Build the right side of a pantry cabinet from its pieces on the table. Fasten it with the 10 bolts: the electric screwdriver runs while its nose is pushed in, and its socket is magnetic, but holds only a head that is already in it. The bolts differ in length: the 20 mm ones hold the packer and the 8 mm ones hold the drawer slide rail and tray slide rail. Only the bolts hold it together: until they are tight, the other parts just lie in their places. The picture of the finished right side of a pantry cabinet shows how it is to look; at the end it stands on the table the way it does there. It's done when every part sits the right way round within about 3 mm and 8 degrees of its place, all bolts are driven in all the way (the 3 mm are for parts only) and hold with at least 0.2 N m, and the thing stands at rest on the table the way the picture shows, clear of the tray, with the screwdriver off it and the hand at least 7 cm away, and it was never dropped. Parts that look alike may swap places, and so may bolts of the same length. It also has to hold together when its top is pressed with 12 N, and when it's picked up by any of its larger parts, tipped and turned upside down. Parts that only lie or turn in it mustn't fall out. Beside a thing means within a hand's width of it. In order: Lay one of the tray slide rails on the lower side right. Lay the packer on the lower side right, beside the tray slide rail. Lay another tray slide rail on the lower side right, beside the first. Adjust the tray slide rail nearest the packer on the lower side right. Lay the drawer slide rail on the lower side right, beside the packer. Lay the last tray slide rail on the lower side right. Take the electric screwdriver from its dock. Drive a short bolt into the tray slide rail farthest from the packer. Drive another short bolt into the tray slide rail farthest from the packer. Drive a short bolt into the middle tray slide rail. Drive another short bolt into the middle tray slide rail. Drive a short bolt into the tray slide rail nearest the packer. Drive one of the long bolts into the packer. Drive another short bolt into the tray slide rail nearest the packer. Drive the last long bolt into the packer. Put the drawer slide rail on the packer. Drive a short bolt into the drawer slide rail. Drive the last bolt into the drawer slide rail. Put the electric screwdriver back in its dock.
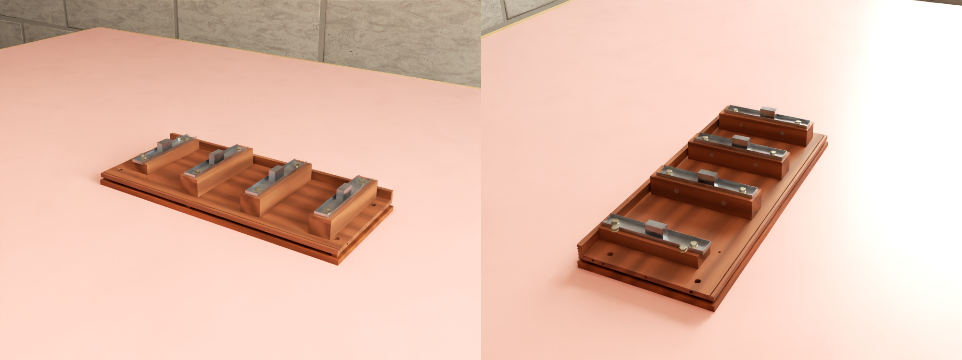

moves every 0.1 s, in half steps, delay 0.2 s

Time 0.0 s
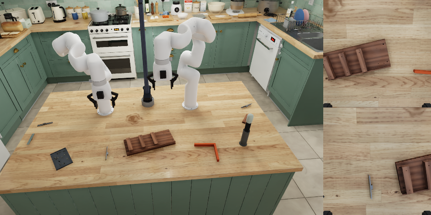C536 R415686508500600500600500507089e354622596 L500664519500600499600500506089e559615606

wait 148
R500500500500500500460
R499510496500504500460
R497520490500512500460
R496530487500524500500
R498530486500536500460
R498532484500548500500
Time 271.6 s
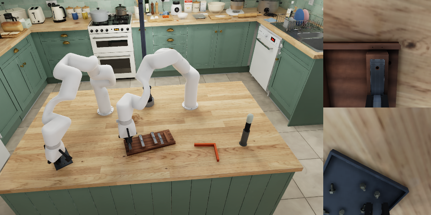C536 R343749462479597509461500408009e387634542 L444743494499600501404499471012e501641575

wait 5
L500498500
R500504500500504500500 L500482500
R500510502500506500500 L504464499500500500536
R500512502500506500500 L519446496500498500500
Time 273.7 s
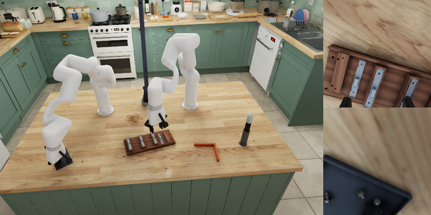C536 R343751463479597509458500409009e387635540 L493717495499600500420499440056e536618587

L609468501500474498500
L607470501502476498500
L605468499500476498500e566498520
L611468498500474498500
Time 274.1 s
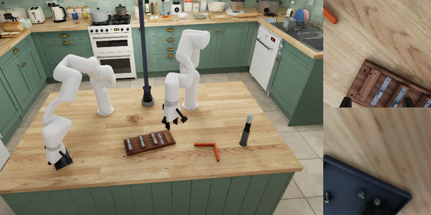C536 R343751462479597509458500409009e387635540 L516711495499600500432500427056e551616591

L609468499500476500500
L607470501502476500500
L611470500502474498500
L607470499500476498500e530504518
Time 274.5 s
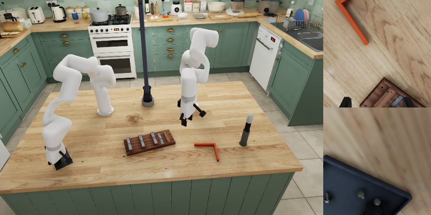C536 R343751463479597509458500409009e387635540 L535705495499600500444499417056e561616595

L605470497500476498500
L607470499500474500500
L607466499500474500500
L611468502500474500500e507502505
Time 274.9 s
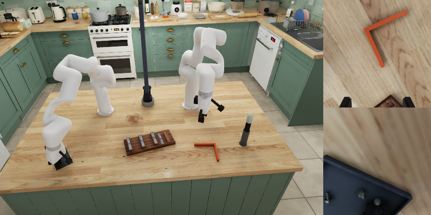C536 R343751463479597509458500409009e387635540 L561698495499600500462500408056e568617600

L609468501500476498500
L609470501500476498500
L607468501500476498500e482496480
L608470503502476500500
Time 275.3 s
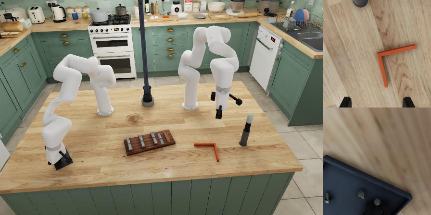C536 R343751463479597509458500409009e387635540 L583692495499600500479500402056e568617600

L612468504502474500500
L611470502500476500500e394504400
L603476497498480498500
L593500498500484498500
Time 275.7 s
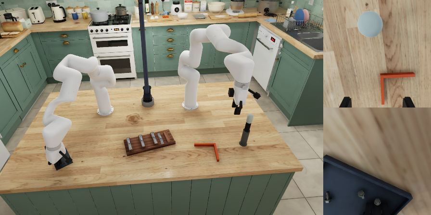C536 R343751463479597509458500409009e387635540 L603686496499600501495501400056e561616593

L573518499500488500500
L542530499
L520532500
L506524501
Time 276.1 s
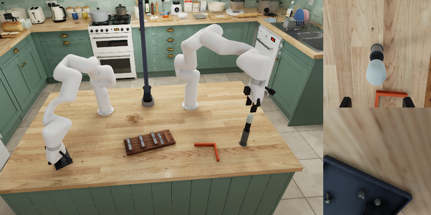C536 R343751463479597509458500409009e387635540 L623686496499600500507500400056e549621572

hold
hold
hold
hold
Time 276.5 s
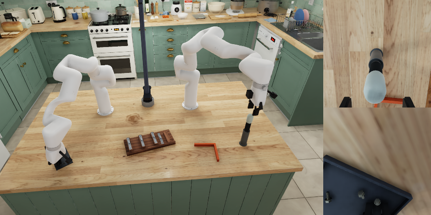C536 R343751463479597509458500409009e387635540 L625689496500600500508500400056e549621572

hold
hold
hold
hold
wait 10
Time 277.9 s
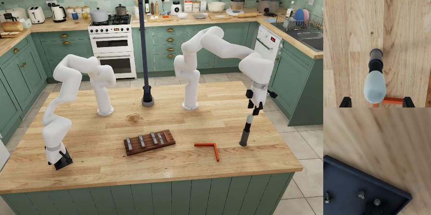C536 R343751463479597509458500409009e387635540 L625689496500600500507500400056e549621572

hold
hold
hold
hold
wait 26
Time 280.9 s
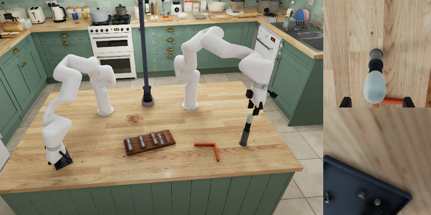C536 R343751463479597509458500409009e387635540 L625689496500600500507500400056e549621572

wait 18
R500502500500500500495 L500504500
R500502500500500500495 L496516501
R500500500500500500495 L493530505
L493544505
R500500500 L500554502
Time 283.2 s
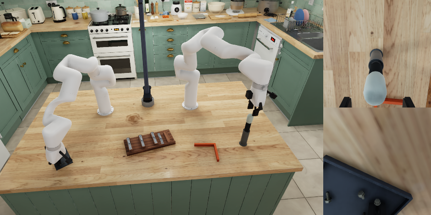C536 R343752463479597509458500409002e387635540 L624692496500600500507500400056e549621572

L498562500
L498558502
L498548502e492508485
L502536502
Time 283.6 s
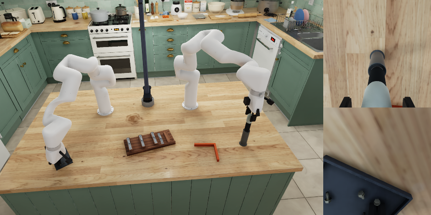C536 R343752463479597509458500409002e387635540 L623704496500600500507500400056e548622570

L500518498
hold
hold
L498500500500500500460
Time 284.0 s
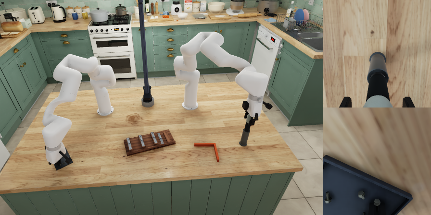C536 R343752463479597509458500409002e387635540 L624709497500600500508500400056e547623568

L500500500500500500460
L500500500500500500460
L500500500500500500460
L500500500500500500460
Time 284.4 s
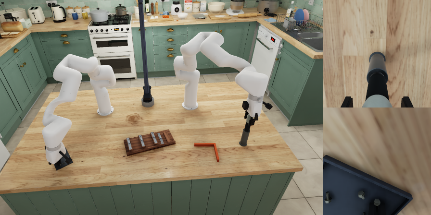C536 R343752463479597509458500409002e387635540 L623709497500600500508500400044e547623568

L500500500500500500465
hold
hold
hold
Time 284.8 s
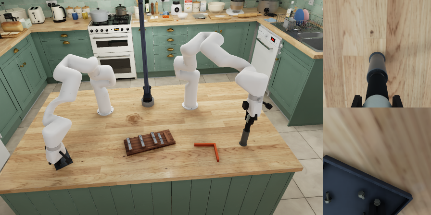C536 R343752463479597509458500409002e387635540 L623709497500600500508500400034e547623568

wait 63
L500498500
R500488500 L500486500
R500470500 L500466500
R506448501500498496500 L502440500
